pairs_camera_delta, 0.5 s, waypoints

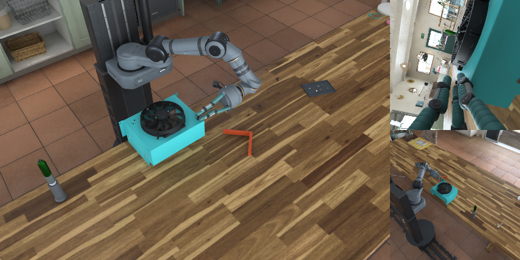R 20 -62 1506, -79 50 -35, -48 -16 86, 15. Base. Camera 1205, -4 -69 -72

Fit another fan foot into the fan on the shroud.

position x=-1 y=-15 z=-18 rotation rx=+1.9 ry=+0.1 rz=-0.9 grip=+4
